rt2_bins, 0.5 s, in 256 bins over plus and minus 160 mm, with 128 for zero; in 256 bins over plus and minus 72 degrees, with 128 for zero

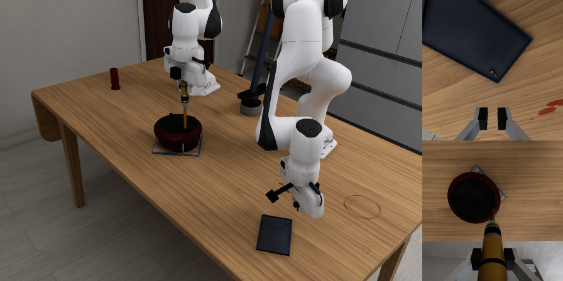R 445 69 275, 3 1 -100, 0 100 1, 29. L 429 606 70, -4 2 -100, -38 -92 0, 13. Camera 1236 1090 859, -57 -63 -53, -75 66 3

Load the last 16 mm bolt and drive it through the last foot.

0 128 128 124 128 128 128 254 128 128 128 128 128 128 214
